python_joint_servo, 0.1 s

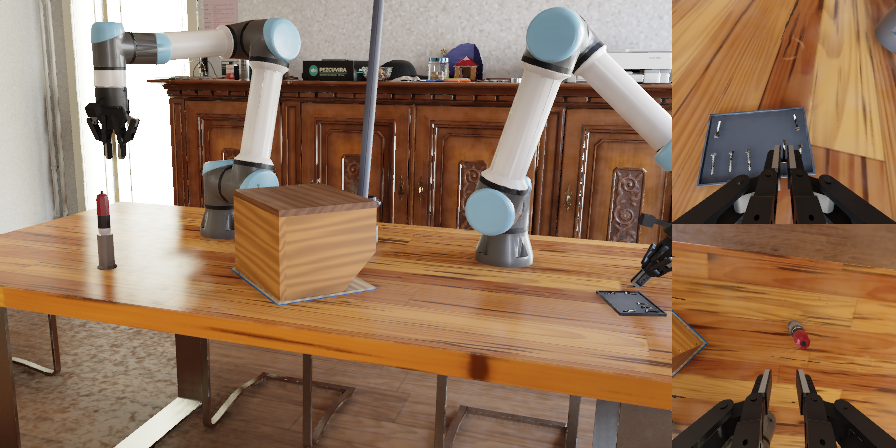R joints -27 -12 108 96 90 -33, 480 -482 302, 0 0 -100, 11 -99 0, 27. L joints -83 16 117 97 78 -165, 282 742 53, 13 -60 -79, -98 -22 0, 6. Camera 1868 603 491, -92 -33 -22, -34 94 0
right.servo_j([-0.468, -0.211, 1.877, 1.673, 1.575, -0.581])
right.gripper.move(0.027)
left.servo_j([-1.455, 0.288, 2.040, 1.695, 1.366, -2.873])
left.gripper.move(0.006)

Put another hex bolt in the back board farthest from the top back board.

left.servo_j([-1.443, 0.192, 2.018, 1.590, 1.368, -2.838])
left.gripper.move(0.005)
